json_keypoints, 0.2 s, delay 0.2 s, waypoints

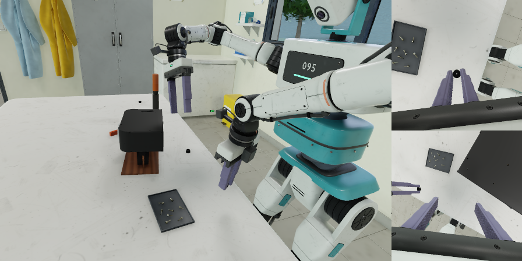R 467 -211 986, 1 36 -93, 21 -91 -35, 90. L 395 40 841, 1 -22 -98, -90 -43 9, 19. Base. Camera 700 524 1257, -34 -84 -41, -94 35 6
{"right": {"points": [465.7, -254.3, 1098.1, 455.1, -161.0, 1005.3, 477.9, -261.6, 966.8]}, "left": {"points": [394.2, 66.3, 957.7, 378.0, 31.7, 842.3, 412.7, 48.2, 838.9]}, "base": [0.0, 0.0, 0.000]}

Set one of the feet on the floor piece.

{"right": {"points": [440.0, -217.8, 1086.4, 424.3, -118.2, 1016.8, 456.4, -143.9, 990.1]}, "left": {"points": [396.7, 138.1, 1003.9, 387.0, 59.8, 912.9, 406.1, 64.4, 909.1]}}
